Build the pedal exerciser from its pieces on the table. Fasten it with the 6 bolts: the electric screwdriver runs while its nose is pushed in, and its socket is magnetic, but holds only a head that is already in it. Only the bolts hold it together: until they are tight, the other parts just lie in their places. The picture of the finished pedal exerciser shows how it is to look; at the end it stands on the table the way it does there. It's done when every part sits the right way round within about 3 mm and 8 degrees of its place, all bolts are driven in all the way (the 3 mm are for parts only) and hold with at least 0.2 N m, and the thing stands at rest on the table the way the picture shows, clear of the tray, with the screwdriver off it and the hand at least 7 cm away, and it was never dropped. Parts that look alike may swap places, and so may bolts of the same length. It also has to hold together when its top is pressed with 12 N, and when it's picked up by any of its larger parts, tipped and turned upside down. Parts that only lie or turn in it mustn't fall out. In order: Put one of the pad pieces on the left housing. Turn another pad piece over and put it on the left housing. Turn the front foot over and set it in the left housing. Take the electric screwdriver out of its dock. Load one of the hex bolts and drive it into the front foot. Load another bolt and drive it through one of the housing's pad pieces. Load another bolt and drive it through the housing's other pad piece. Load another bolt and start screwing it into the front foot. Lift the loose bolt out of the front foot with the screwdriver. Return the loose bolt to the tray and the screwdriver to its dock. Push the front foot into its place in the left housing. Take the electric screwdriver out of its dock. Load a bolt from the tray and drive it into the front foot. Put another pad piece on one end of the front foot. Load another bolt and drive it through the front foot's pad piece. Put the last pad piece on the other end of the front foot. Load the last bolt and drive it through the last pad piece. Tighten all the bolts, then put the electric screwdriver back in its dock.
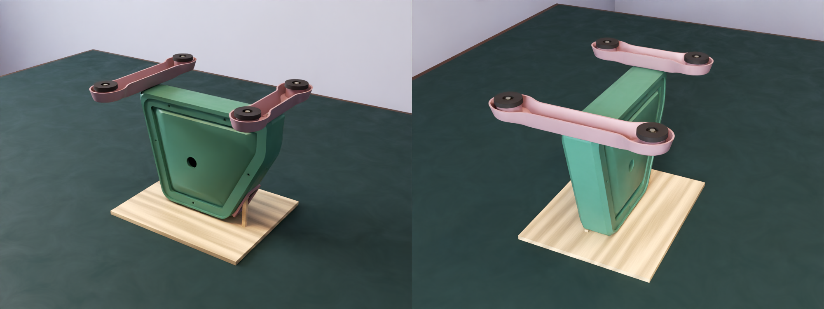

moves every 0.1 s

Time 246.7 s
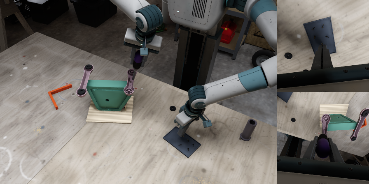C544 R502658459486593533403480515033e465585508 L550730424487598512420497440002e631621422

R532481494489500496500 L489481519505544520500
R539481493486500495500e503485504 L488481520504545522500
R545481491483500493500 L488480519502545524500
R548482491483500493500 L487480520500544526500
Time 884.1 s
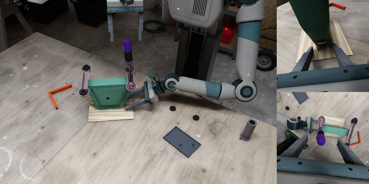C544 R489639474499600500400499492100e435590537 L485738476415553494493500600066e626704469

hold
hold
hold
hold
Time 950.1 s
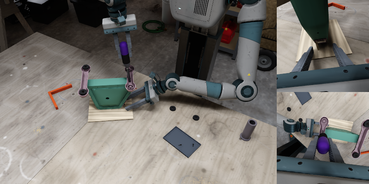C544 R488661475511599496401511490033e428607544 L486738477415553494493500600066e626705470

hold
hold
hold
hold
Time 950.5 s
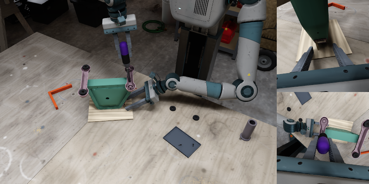C544 R488661475511599496401511490033e428607544 L486738477415553494493500600066e626705470

hold
hold
hold
hold
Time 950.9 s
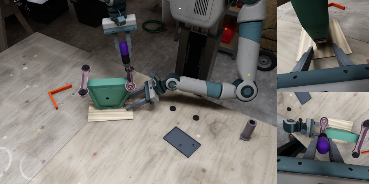C544 R488661475511599496401511490033e428607544 L486738477415553494493500600066e626705470

hold
hold
hold
hold
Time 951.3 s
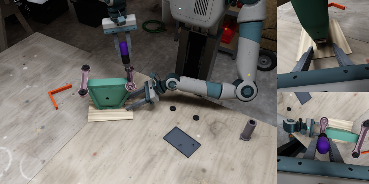C544 R488661475511599497401511490033e428607544 L486738477415553494493500600066e626705470

hold
hold
hold
hold
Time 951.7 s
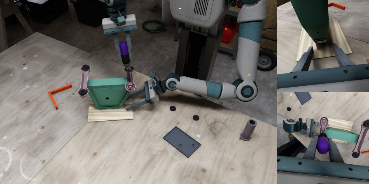C544 R488661475511599496401511490033e428607544 L486738477415553494493500600066e626705470

hold
hold
hold
hold
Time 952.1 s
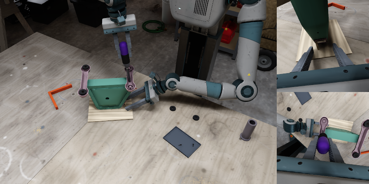C544 R488661475512599496401511490033e428607544 L486738477415553494493500600066e626705470

hold
hold
hold
hold
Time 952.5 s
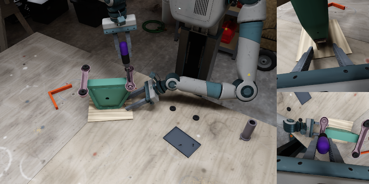C544 R488661475511599496401511490033e428607544 L486738477415553494493500600066e626705470

hold
hold
hold
hold
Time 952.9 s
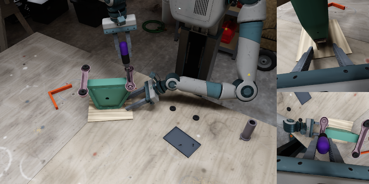C544 R488661475511599496401511490033e428607544 L486738477415553494493500600066e626704470

hold
hold
hold
hold
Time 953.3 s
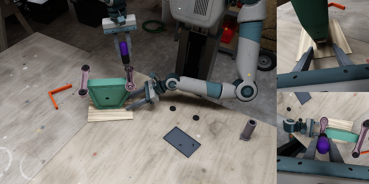C544 R488661475511599496401511490033e428607544 L486738477415553494493500600066e626704470

hold
hold
hold
R484509499501502497500
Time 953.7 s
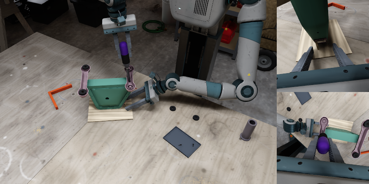C544 R488661475511599496401511490033e428607544 L486738477415553494493500600066e626704470

R483509499
R482510499
hold
hold
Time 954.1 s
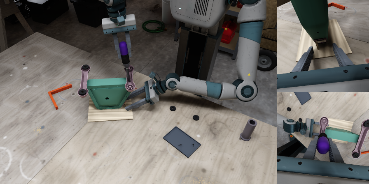C544 R488661475512599496401511490033e428607544 L486738477415553494493500600066e626704470

hold
hold
hold
hold
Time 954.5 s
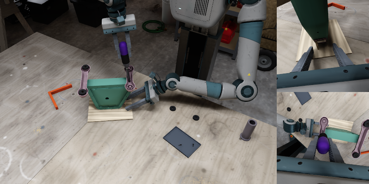C544 R487661475512599496401511490033e428607544 L486738477415553494493500600066e626705470

R483510499
hold
hold
hold
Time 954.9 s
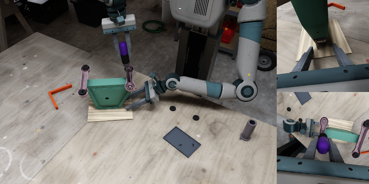C544 R487661475512599496401511490033e428607544 L486738477415553494493500600066e626705470

hold
hold
hold
hold
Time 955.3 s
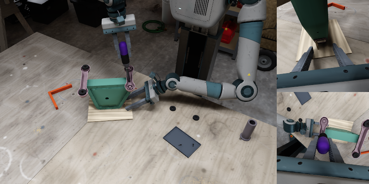C544 R487661475512599496401511490033e428607544 L486738477415553494493500600066e626705470

hold
hold
hold
R482511499501501496500
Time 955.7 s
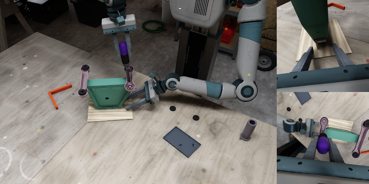C544 R487661475512599496401511490033e428607544 L486738477415553494493500600066e626705470

R481511500
R480512500
R480513500502502496500
hold
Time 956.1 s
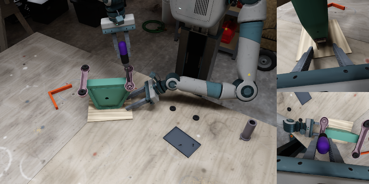C544 R487661475512599496401512489033e427607545 L486737477415553494493500600066e626704470

hold
hold
hold
hold
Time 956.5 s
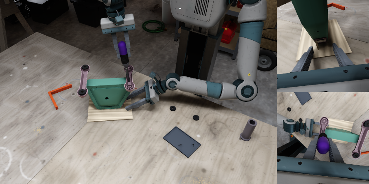C544 R487661475513599496401512490033e427607545 L486737477415553494493500600066e626705470

hold
hold
hold
hold
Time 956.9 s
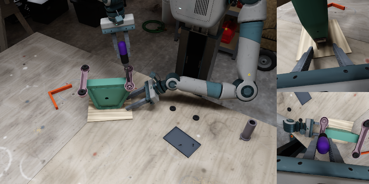C544 R487661475513599496401512490033e427607546 L486737477415553494493500600066e626705470

hold
hold
hold
hold
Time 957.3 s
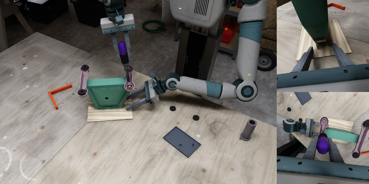C544 R487661475513599496401512490033e427607546 L486738477415553494493500600066e626705470

hold
hold
R481514499502502496500
R480514499
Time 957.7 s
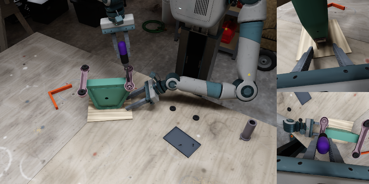C544 R487661475513599496401512490033e427607546 L486738477415553494493500600066e626705470

R479515499
hold
hold
hold
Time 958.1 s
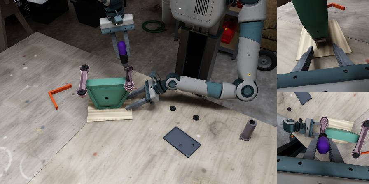C544 R486661475513599496401513490033e427608546 L486737477415553494493500600066e626704470

hold
hold
hold
hold
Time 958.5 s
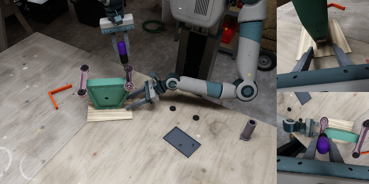C544 R486661475513599496401513490033e427608546 L486737477415553494493500600066e626704470

hold
hold
hold
hold
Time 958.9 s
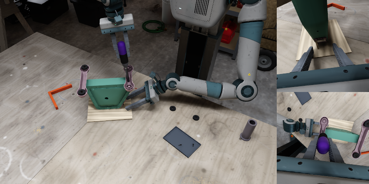C544 R486661475513599496401513490033e427608546 L486737477415553494493500600066e626705470

hold
hold
hold
R480516500502502496500
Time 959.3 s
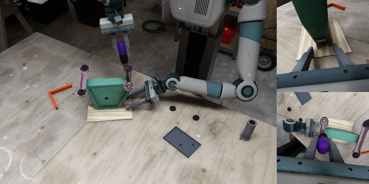C544 R486661475513599496401513490033e427608546 L486737477415553494493500600066e625705470

R480516500502502495500
R479517500
R479518499
hold
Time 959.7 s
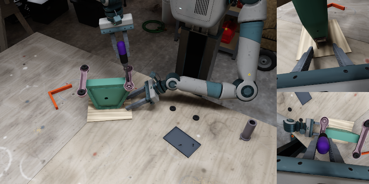C544 R486661475514599496401514490033e427608546 L486737477415553494493500600066e625704470

R479518499
hold
hold
R479519499
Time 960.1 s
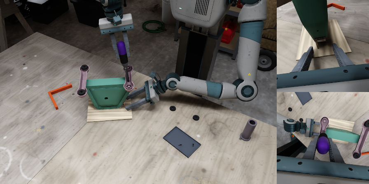C544 R486661475515599496402514490034e427608546 L486737477415552494493500600066e625704470

R479518499
hold
hold
hold
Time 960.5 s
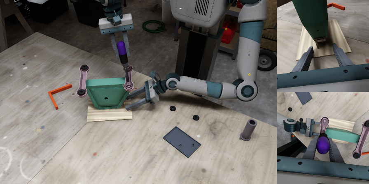C544 R486661475515599496402514490034e427608546 L486737477415553494493500600066e625704470

R479519499
R479518499
hold
hold
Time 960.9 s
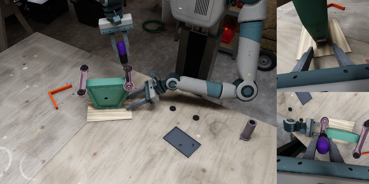C544 R486661475515599496402514490034e427608547 L486737477415553494493500600066e625704470

hold
R481517500
R483516500502502498500
R485515500
